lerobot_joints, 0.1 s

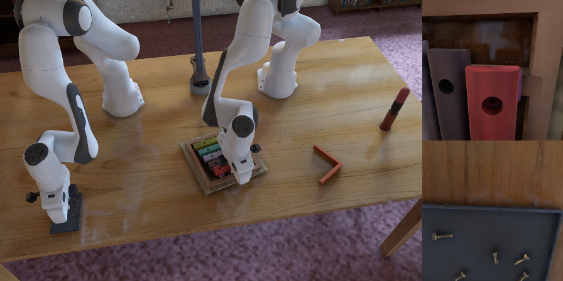R joints -28 28 6 129 -7 23 -108, 559 -550 46, 0 0 -100, -100 -3 0, 12. L joints 50 31 -15 121 27 40 118, 497 41 55, -20 -5 -98, 95 24 -21, 31. Camera 1261 -161 1137, -63 11 -77, 16 99 0
{"right_j1.pos": -27.5, "right_j2.pos": 28.1, "right_j3.pos": 5.7, "right_j4.pos": 129.2, "right_j5.pos": -6.9, "right_j6.pos": 23.1, "right_j7.pos": -108.0, "right_grip.pos": 15, "left_j1.pos": 50.0, "left_j2.pos": 30.6, "left_j3.pos": -15.2, "left_j4.pos": 121.2, "left_j5.pos": 27.1, "left_j6.pos": 40.0, "left_j7.pos": 118.3, "left_grip.pos": 39}

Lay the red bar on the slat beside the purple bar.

{"right_j1.pos": -27.6, "right_j2.pos": 28.1, "right_j3.pos": 5.7, "right_j4.pos": 129.2, "right_j5.pos": -6.9, "right_j6.pos": 23.1, "right_j7.pos": -108.1, "right_grip.pos": 15, "left_j1.pos": 49.3, "left_j2.pos": 31.4, "left_j3.pos": -14.5, "left_j4.pos": 121.3, "left_j5.pos": 28.3, "left_j6.pos": 38.9, "left_j7.pos": 117.5, "left_grip.pos": 32}
